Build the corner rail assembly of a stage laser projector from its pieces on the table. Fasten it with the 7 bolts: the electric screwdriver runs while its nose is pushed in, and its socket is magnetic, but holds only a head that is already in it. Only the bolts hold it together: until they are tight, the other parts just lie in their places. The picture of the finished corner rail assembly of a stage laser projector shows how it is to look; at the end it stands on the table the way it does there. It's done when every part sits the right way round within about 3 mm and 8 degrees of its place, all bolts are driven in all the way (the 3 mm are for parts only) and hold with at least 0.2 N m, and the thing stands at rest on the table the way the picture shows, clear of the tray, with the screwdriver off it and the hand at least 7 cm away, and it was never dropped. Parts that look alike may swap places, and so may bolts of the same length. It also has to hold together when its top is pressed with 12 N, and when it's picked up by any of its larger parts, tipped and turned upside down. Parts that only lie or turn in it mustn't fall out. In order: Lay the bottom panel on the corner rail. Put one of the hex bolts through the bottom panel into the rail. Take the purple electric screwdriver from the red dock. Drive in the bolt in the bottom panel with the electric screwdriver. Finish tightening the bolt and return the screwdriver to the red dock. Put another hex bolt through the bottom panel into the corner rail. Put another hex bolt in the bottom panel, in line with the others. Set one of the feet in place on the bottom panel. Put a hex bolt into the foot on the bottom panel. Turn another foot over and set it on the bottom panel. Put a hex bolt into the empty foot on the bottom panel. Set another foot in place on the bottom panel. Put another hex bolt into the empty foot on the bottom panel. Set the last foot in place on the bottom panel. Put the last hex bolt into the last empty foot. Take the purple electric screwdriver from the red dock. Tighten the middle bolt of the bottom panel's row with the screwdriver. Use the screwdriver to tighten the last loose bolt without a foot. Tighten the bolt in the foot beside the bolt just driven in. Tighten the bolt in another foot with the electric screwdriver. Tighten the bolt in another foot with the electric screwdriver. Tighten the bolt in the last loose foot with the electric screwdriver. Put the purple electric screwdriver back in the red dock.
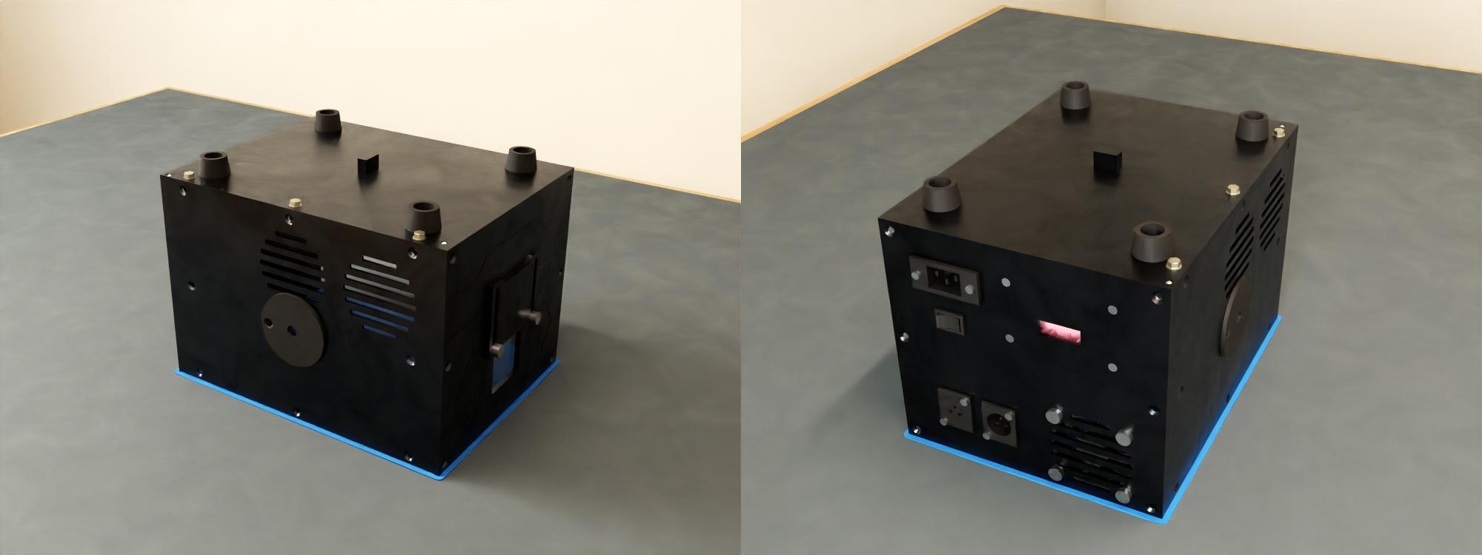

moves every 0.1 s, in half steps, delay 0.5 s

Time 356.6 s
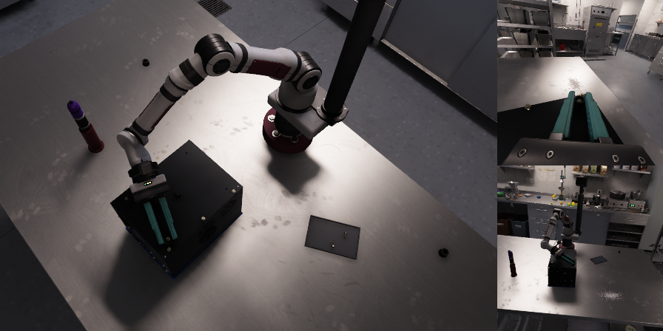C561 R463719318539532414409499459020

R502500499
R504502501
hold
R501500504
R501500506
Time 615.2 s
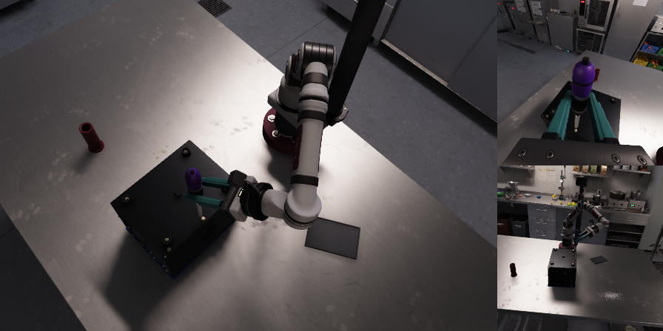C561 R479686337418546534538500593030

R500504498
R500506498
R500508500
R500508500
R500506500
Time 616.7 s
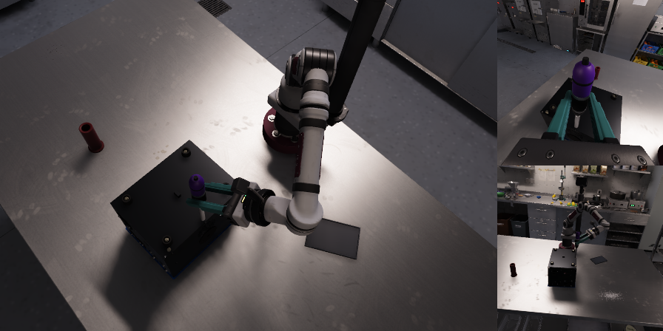C561 R480689336418546534538499593030

R500504500
R500506500
R500506500
R500506500
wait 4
R500506500
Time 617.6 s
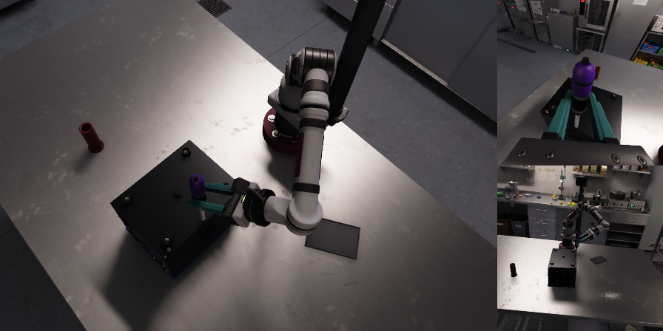C561 R480690336418546534538500593030

hold
hold
R500506498
hold
hold
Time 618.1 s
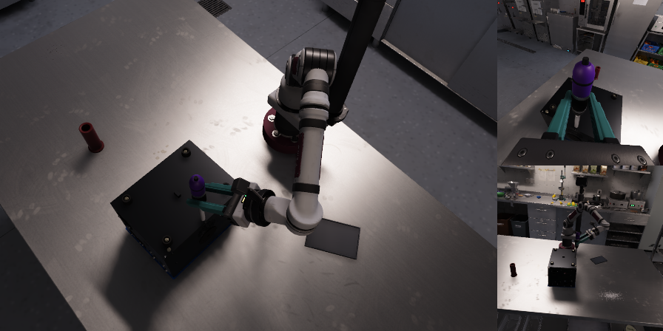C561 R480690337418546534538500593030

hold
R500504500
hold
R500504502
hold
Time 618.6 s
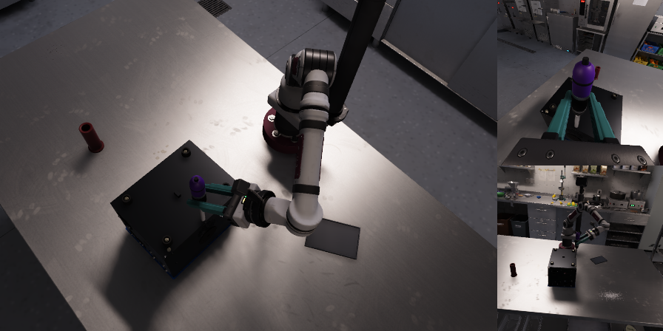C561 R480690336418545534538499593030

hold
R498506500
hold
hold
R500504498
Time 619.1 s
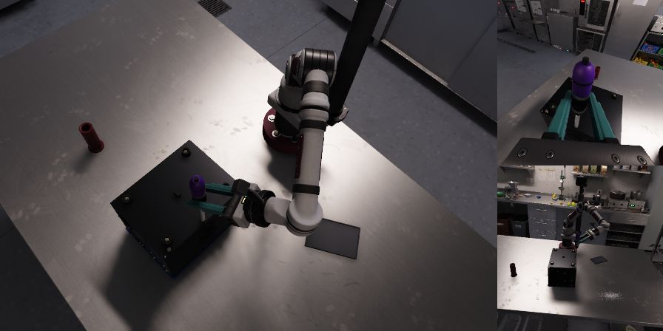C561 R480691337418546534538500593030

hold
R500504500
hold
R500504500
R498506500
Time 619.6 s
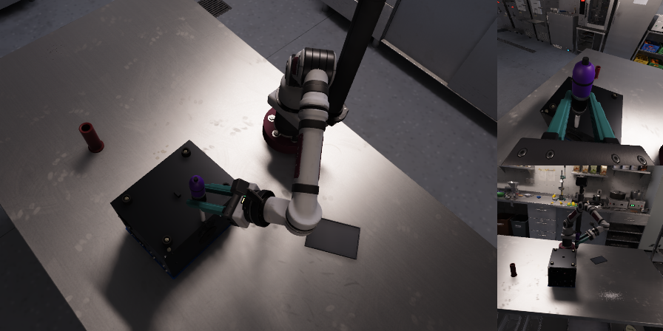C561 R480691337418546534538500593030

hold
hold
hold
R500502500
R500498500
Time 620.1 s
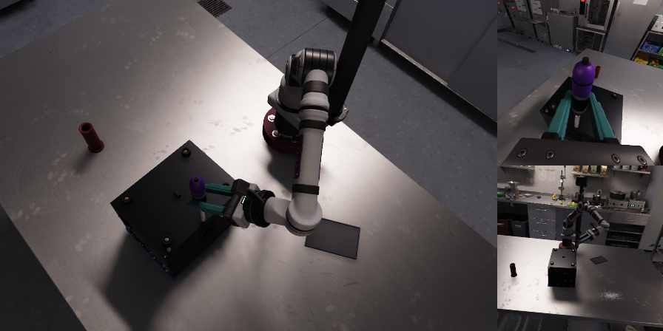C561 R480691336418546533537500593030

R500496500
R500498500
hold
hold
hold
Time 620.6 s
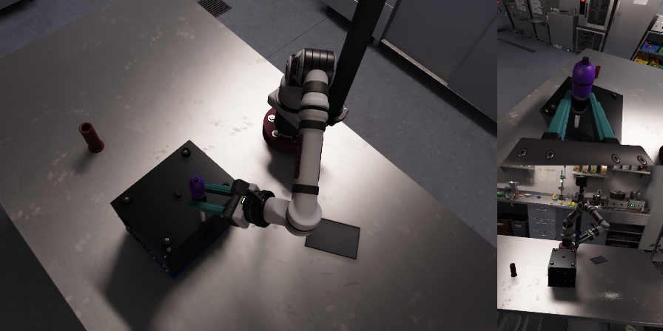C561 R480691337418546534538500593030

hold
hold
hold
hold
hold
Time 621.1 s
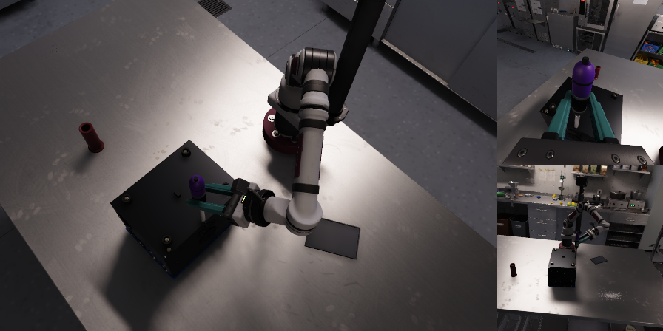C561 R480691337418546534538500593030

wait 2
R500496500
R500482500
R494470492500498500500
R475466476500494500500
R454470458500488502500
R439478445500484502500
R435486437500482502500
R437490438500482502500
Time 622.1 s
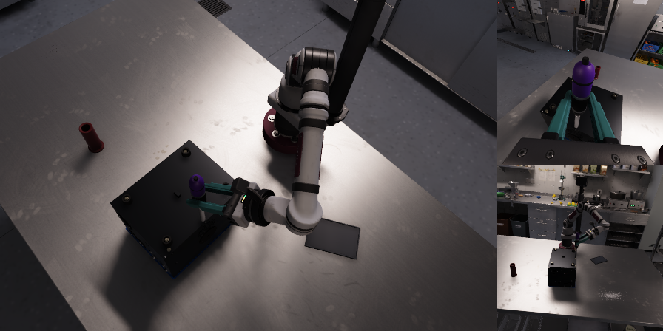C561 R479689336418546533538500593030

R443494443500484502500
R460502462500488502500
R474508479500492502500
hold
hold
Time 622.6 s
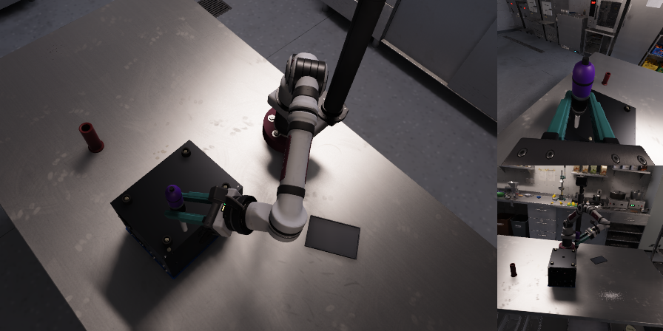C561 R468683326415546526529500596030

R500498500
hold
hold
hold
hold
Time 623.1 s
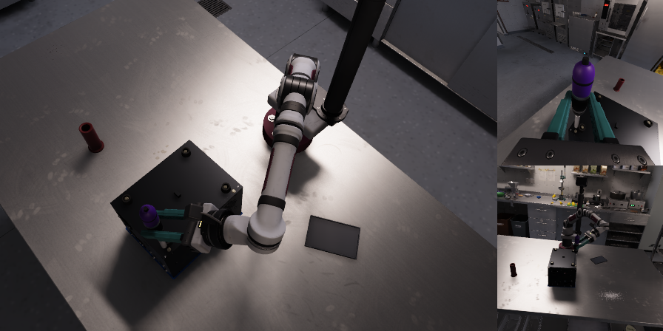C561 R459684317413546519521500598030

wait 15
R502504499
R507510497
R509516498
R509516498
R506514499
R504510501
R502506500
R502504500
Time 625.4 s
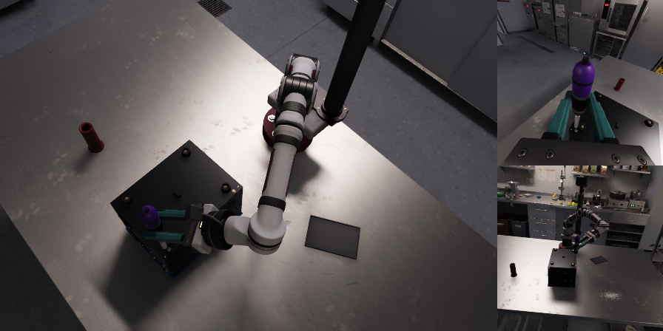C561 R460685317413546519521500598030

R502504500
R500504500
R500506500
R500504500
R502504499
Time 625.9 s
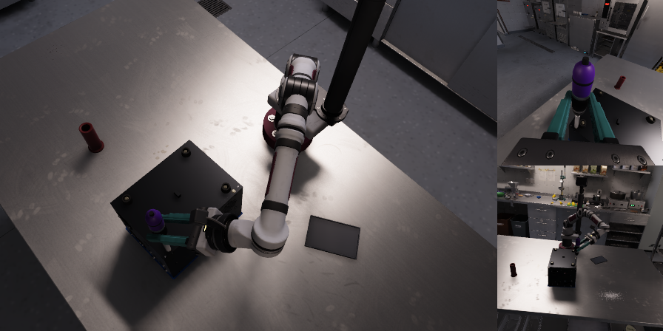C561 R461688317413546519521500598030

hold
R500502500
R500502502
hold
hold
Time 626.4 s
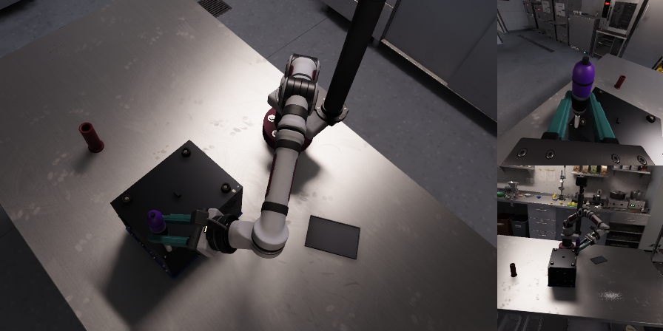C561 R461689317413546519521500598030

hold
hold
hold
hold
hold
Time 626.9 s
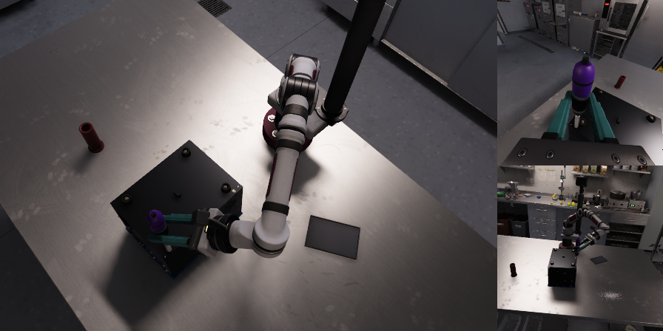C561 R461689317413545519521500598030

hold
R500504500
R500506500
R500508500
hold
R500506502
hold
R498506500
R498506500
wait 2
R500506500
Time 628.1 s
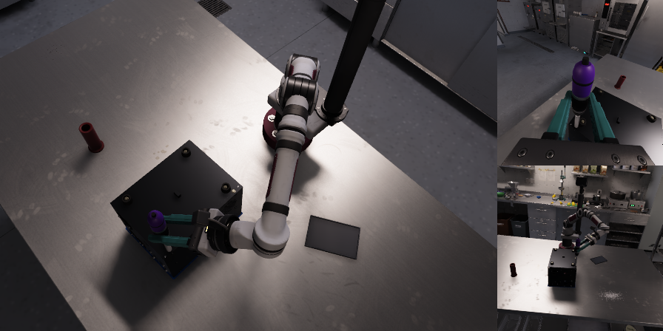C561 R461690317413545519521500598030

hold
hold
R500508502
hold
hold
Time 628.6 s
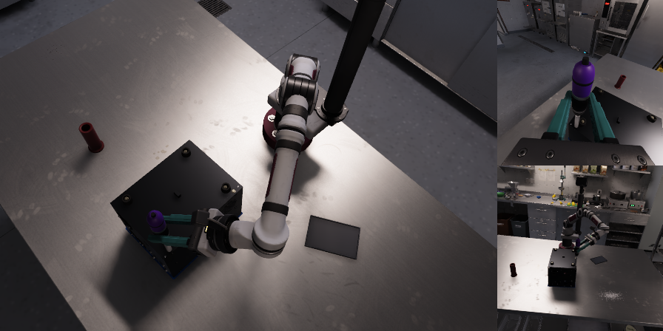C561 R461690317413546519521500598030

R500506500
hold
hold
R500508500
R498508500
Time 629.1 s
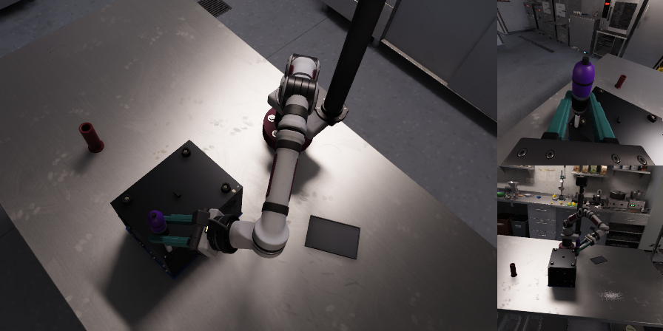C561 R461690317413545518521500598030

hold
hold
hold
hold
hold
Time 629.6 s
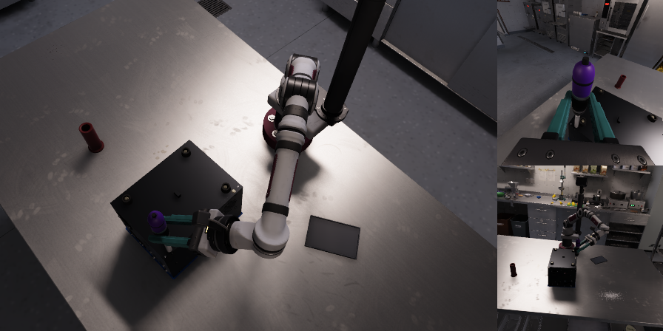C561 R461691317413545519521500598030

R498506500
hold
R500506500
R500506500
hold
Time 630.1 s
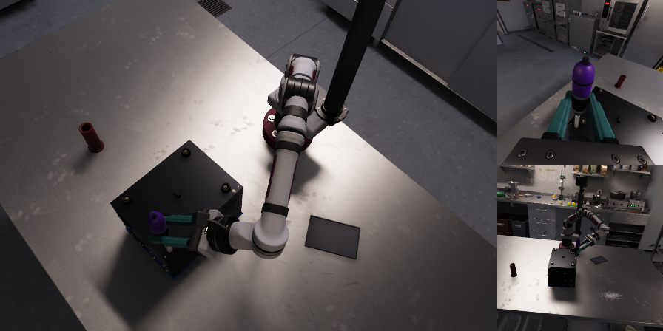C561 R461691317413546519521500598030

hold
hold
R500500500
R500496500
hold
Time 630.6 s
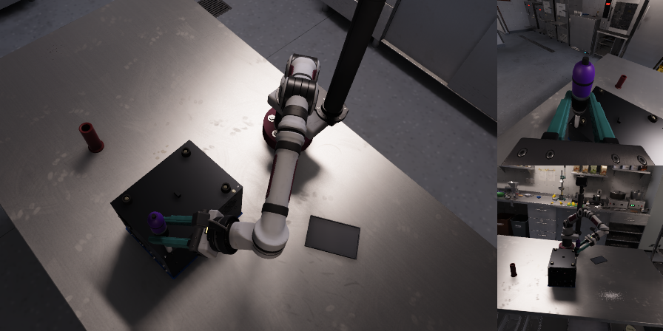C561 R461691317413545518520499598030

hold
hold
hold
hold
hold
